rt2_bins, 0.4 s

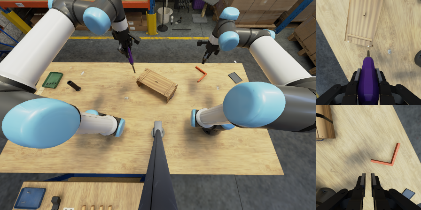R 482 -330 261, 0 1 -100, 83 -56 -1, 11. L 438 185 362, 0 -1 -100, -94 33 0, 28. Camera -103 0 839, 38 0 -93, 1 -100 0

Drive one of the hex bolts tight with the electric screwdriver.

0 128 128 128 128 128 128 222 128 127 113 128 128 128 255
